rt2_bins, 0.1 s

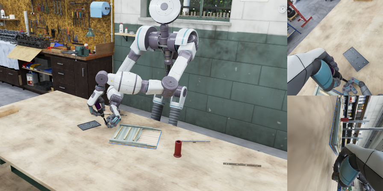R 674 -87 782, 83 -13 -55, 22 97 10, 0, tips 25 50 133, 28 66 135, 9 54 84. L 731 -101 915, -42 12 -90, -82 37 43, 24, tips 21 -30 153, 32 -74 154, 9 -75 155. Base. Camera 1916 1053 1608, -78 -53 -33, -56 82 3

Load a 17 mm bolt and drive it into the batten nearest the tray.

0 128 128 128 128 128 128 255 128 128 128 128 128 128 128 128 128 130 128 131 132 127 137 237 127 128 128 128 128 128 128 128 128 128 128 128
